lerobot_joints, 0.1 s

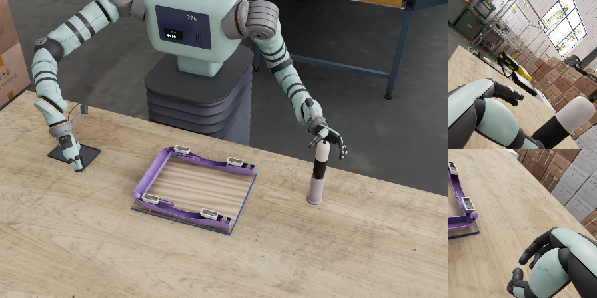R joints 63 44 -54 79 97 -63 27, 581 -107 113, -21 20 -96, 82 57 -6, 2, tips 15 29 91, 15 50 92, 6 36 62. L joints -32 4 34 122 -20 -5 143, 274 537 145, 100 0 2, 0 -100 6, 80, tips 13 7 104, 18 -86 105, 4 -86 105. Torso joints 240. Base. Camera 1477 688 1132, -71 -28 -64, -37 93 1
{"right_j1.pos": 63.4, "right_j2.pos": 43.9, "right_j3.pos": -53.8, "right_j4.pos": 78.7, "right_j5.pos": 96.6, "right_j6.pos": -63.3, "right_j7.pos": 27.5, "right_grip.pos": 3, "right_thumb_x.pos": 14.9, "right_thumb_y.pos": 28.6, "right_thumb_z.pos": 90.7, "right_index_x.pos": 15.3, "right_index_y.pos": 50.1, "right_index_z.pos": 92.0, "right_middle_x.pos": 5.5, "right_middle_y.pos": 36.3, "right_middle_z.pos": 62.1, "left_j1.pos": -32.3, "left_j2.pos": 4.3, "left_j3.pos": 33.5, "left_j4.pos": 122.0, "left_j5.pos": -20.3, "left_j6.pos": -5.1, "left_j7.pos": 142.8, "left_grip.pos": 99, "left_thumb_x.pos": 12.8, "left_thumb_y.pos": 6.9, "left_thumb_z.pos": 104.4, "left_index_x.pos": 17.7, "left_index_y.pos": -85.7, "left_index_z.pos": 105.3, "left_middle_x.pos": 3.6, "left_middle_y.pos": -85.7, "left_middle_z.pos": 105.3, "t1.pos": 239.9, "forward.pos": 0.0, "left.pos": 0.0, "turn_left.pos": 0.0}

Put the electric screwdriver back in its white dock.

{"right_j1.pos": 63.4, "right_j2.pos": 43.9, "right_j3.pos": -53.8, "right_j4.pos": 78.7, "right_j5.pos": 96.6, "right_j6.pos": -63.3, "right_j7.pos": 27.5, "right_grip.pos": 3, "right_thumb_x.pos": 14.8, "right_thumb_y.pos": 28.7, "right_thumb_z.pos": 90.7, "right_index_x.pos": 15.2, "right_index_y.pos": 49.9, "right_index_z.pos": 92.0, "right_middle_x.pos": 5.5, "right_middle_y.pos": 36.3, "right_middle_z.pos": 62.2, "left_j1.pos": -32.4, "left_j2.pos": 4.2, "left_j3.pos": 33.6, "left_j4.pos": 121.9, "left_j5.pos": -20.3, "left_j6.pos": -4.7, "left_j7.pos": 142.7, "left_grip.pos": 99, "left_thumb_x.pos": 12.8, "left_thumb_y.pos": 7.2, "left_thumb_z.pos": 104.5, "left_index_x.pos": 17.7, "left_index_y.pos": -85.4, "left_index_z.pos": 105.3, "left_middle_x.pos": 2.9, "left_middle_y.pos": -85.3, "left_middle_z.pos": 104.9, "t1.pos": 239.9, "forward.pos": 0.0, "left.pos": 0.0, "turn_left.pos": 0.0}
